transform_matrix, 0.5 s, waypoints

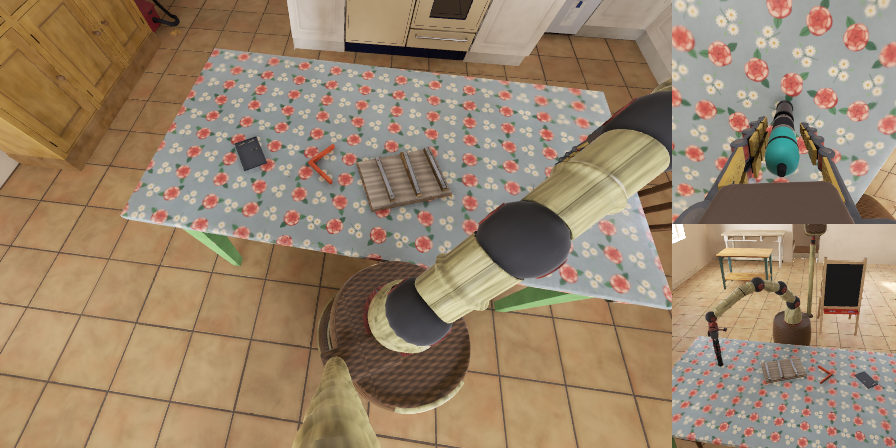R 269 -715 920, 3 -2 -100, -99 10 -3, 52. Base. Camera 30 163 1624, 38 -12 -91, -31 -95 0
matrix: -0.097 -0.995 0.025 0.269 -0.995 0.096 -0.015 -0.715 0.013 -0.027 -1.000 0.920; gripper: 0.052
base: 0.000 0.000 0.000

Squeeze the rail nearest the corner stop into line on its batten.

matrix: -0.097 -0.995 0.025 0.270 -0.995 0.096 -0.014 -0.715 0.012 -0.026 -1.000 1.040
